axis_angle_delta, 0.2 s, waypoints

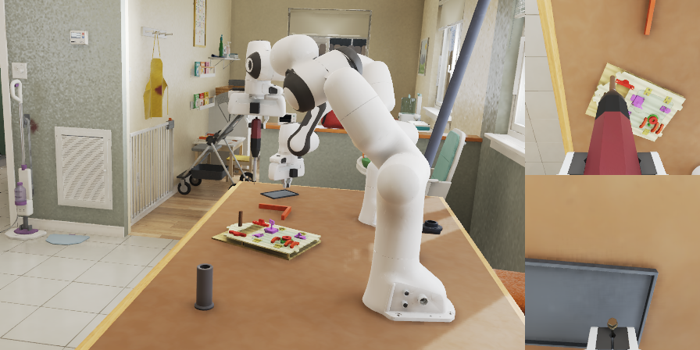R 453 -673 40, -1 1 -100, -61 -79 0, 2. L 518 -174 368, 0 -2 -100, -100 0 0, 34. Camera 208 1623 590, 15 -96 -22, -99 -16 4

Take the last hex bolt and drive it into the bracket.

right position: 0.4 2.2 1.0; rotation: 0.32 0.20 -0.93 10.3; gripper: 0.0
left position: 0.0 0.0 0.1; rotation: -0.61 -0.79 -0.03 0.1; gripper: 0.0
